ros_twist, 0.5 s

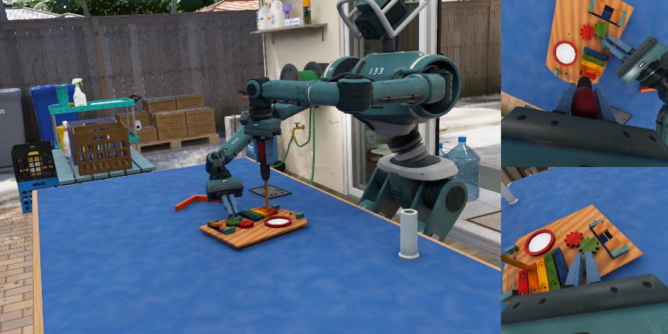R 598 -3 42, 8 83 -56, 100 -9 1, 8. L 491 15 193, -1 0 -100, 34 -94 0, 34. Base. Camera 1083 1354 520, -37 -90 -23, -92 39 -7

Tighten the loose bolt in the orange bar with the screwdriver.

right_twist: {linear: {x: 0.000, y: 0.000, z: 0.000}, angular: {x: 0.00, y: 0.00, z: 0.00}}
right_gripper: {position: 0.009}
left_twist: {linear: {x: -0.009, y: 0.000, z: 0.003}, angular: {x: 0.00, y: 0.00, z: 0.00}}
left_gripper: {position: 0.000}
cmd_vel: {linear: {x: 0.000, y: 0.000}, angular: {z: 0.000}}
